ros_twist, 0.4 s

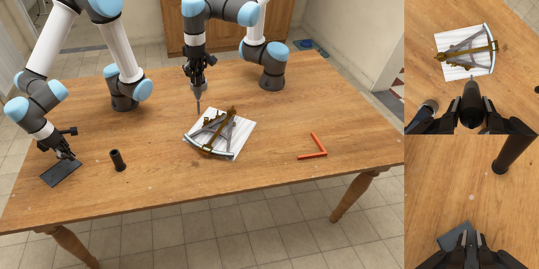R 464 -610 843, -4 21 -98, 97 24 1, 13. L 333 -51 1054, 0 0 -100, 64 -77 0, 37. Camera 1204 -166 1625, -69 10 -72, 17 98 -3

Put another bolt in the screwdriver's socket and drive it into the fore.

right_twist: {linear: {x: 0.021, y: -0.112, z: -0.069}, angular: {x: -0.44, y: -0.09, z: -0.13}}
right_gripper: {position: 0.013}
left_twist: {linear: {x: -0.019, y: 0.073, z: -0.064}, angular: {x: 0.00, y: 0.00, z: 0.00}}
left_gripper: {position: 0.027}
